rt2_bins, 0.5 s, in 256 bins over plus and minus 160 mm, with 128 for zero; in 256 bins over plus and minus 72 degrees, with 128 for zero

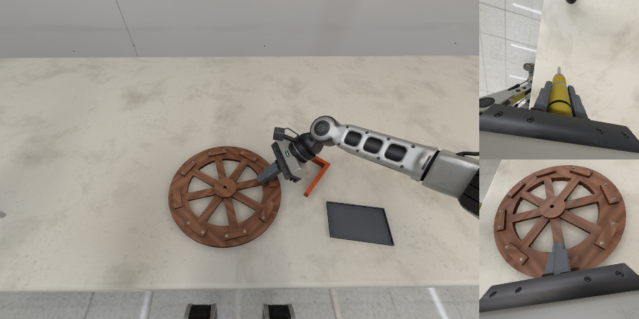R 434 -64 26, -15 66 -73, 97 23 1, 0. L 283 478 282, 0 0 -100, 100 3 0, 30. Base. Head 0 53. Camera 113 0 538, 60 0 -80, 0 -100 0

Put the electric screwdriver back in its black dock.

0 128 128 128 128 128 128 254 121 216 139 128 128 128 210 128 128 128 128 128
